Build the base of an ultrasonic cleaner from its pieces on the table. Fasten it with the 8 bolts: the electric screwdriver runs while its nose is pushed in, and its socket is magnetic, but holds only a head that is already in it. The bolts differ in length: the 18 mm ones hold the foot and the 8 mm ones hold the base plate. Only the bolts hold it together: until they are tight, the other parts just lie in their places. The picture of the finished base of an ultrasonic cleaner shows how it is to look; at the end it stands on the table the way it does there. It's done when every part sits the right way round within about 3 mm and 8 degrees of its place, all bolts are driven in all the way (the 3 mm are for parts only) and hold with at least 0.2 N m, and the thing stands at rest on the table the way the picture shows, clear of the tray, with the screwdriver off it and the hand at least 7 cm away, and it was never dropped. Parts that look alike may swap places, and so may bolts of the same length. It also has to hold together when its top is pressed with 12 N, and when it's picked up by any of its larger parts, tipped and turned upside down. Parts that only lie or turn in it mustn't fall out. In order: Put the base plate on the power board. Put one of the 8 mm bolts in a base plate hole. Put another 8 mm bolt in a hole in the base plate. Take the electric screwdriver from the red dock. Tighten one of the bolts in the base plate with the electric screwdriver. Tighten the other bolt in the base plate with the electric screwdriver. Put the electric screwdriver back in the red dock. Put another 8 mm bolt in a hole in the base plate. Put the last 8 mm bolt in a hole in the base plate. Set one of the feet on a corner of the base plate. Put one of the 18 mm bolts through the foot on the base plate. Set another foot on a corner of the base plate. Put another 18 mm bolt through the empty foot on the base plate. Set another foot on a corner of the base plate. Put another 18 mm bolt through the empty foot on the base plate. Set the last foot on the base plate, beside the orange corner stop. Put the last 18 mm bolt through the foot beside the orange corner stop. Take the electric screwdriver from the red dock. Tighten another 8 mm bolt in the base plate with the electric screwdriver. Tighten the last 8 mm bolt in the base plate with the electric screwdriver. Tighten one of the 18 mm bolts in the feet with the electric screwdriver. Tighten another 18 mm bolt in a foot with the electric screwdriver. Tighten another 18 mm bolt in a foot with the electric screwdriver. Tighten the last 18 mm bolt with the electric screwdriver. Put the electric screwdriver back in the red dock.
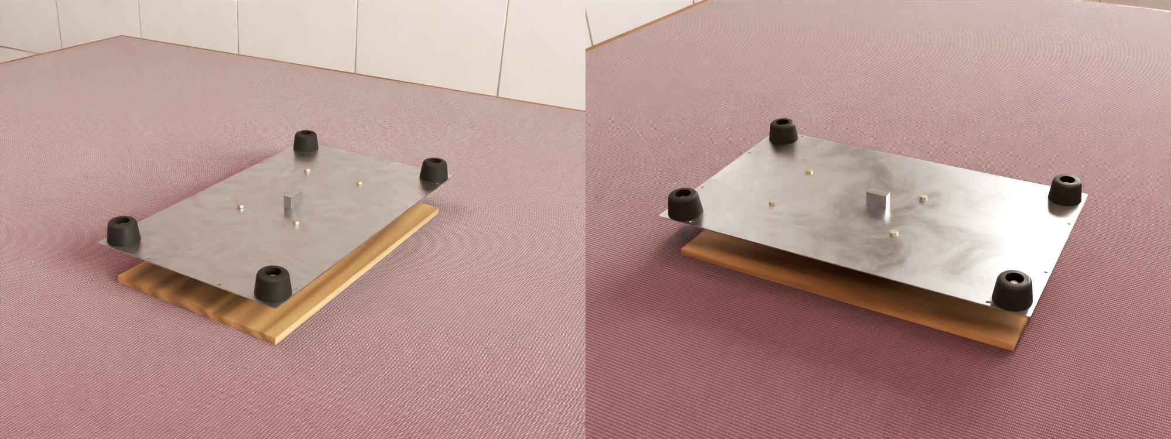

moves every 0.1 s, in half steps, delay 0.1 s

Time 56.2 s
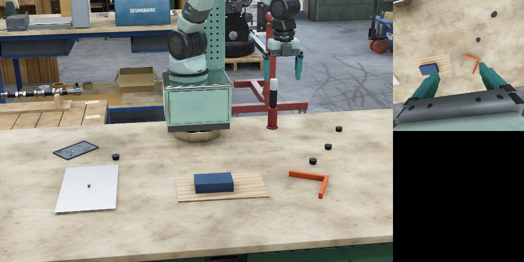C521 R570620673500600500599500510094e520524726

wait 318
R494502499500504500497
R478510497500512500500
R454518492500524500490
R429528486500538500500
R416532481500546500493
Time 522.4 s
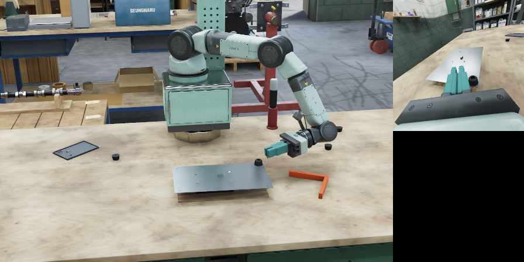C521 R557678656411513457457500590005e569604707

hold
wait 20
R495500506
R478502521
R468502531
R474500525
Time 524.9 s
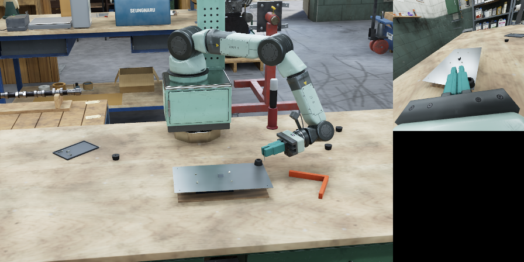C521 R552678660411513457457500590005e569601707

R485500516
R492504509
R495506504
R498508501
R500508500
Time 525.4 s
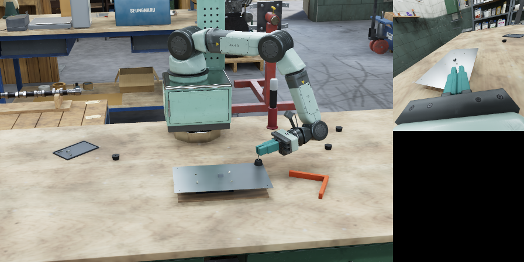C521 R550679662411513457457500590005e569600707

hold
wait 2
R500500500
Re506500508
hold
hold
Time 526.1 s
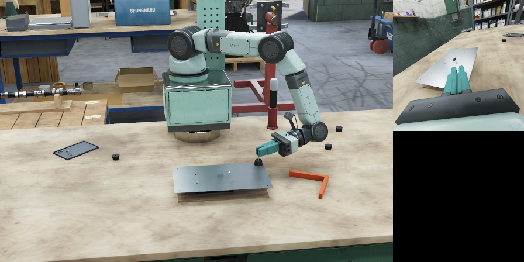C521 R550680663411513457457500590005e569601708

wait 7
R500502500
R500504500
R500506500
R500506500
hold
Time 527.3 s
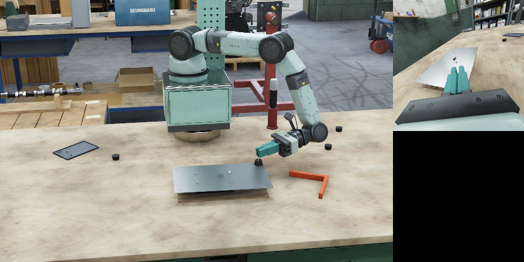C521 R550681662410513457457500590005e570602708

R500502500
hold
R500502500
hold
R500502500
hold
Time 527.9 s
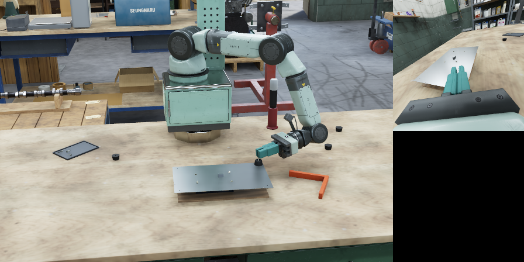C521 R550682662411513457457500590005e570602708

R500502500
hold
hold
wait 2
Re512500519
hold
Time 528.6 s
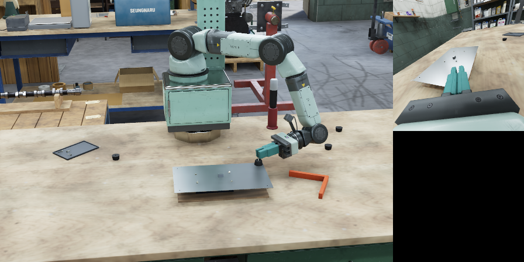C521 R550682662410513457457500590005e571603710

hold
hold
hold
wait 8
R499502498500500497500
hold
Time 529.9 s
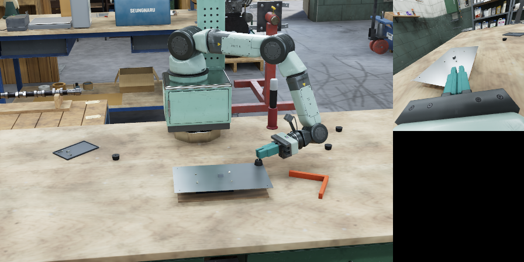C521 R550682662411513457457500590005e571602711

R500504500
R500504500
R500504500
R500506500
hold
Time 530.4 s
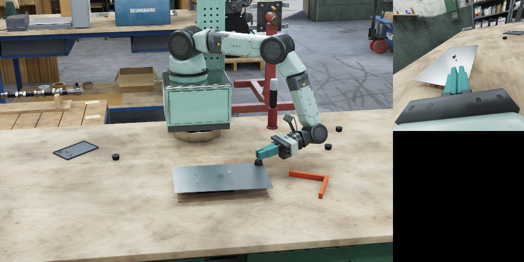C521 R550683662411514457457500590005e571603711

R500502500
hold
R500502500
hold
R500502500
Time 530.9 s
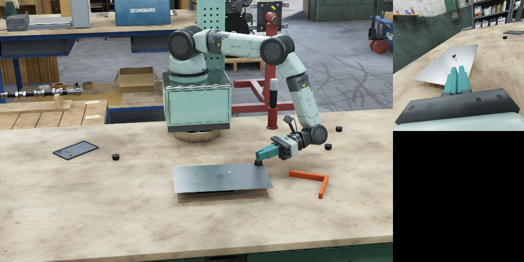C521 R550684662411514457457500590005e571604711

hold
hold
hold
hold
R500502500
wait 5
Re510502520
hold
hold
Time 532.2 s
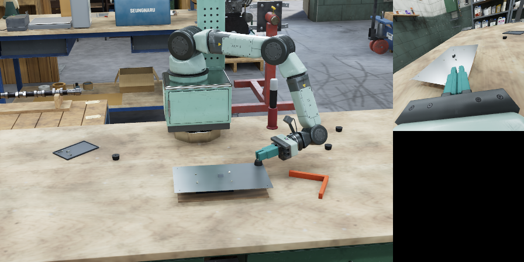C521 R550684662411514457457500590005e572604713

hold
hold
hold
hold
hold
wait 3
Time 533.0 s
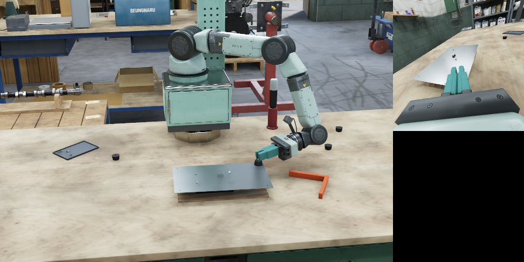C521 R550684662411514457457500590005e572604713

R500500500500500500519
hold
hold
hold
hold
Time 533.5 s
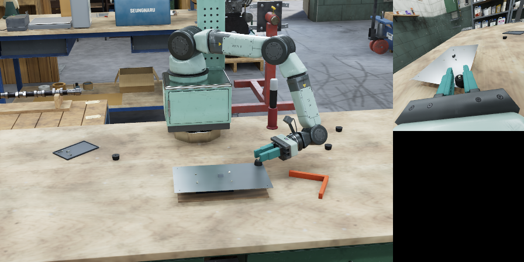C521 R550684662411514457457500590024e572604713

hold
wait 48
R502484499
R506464501500500497507
R526456518506508485500
R551462541513520470509
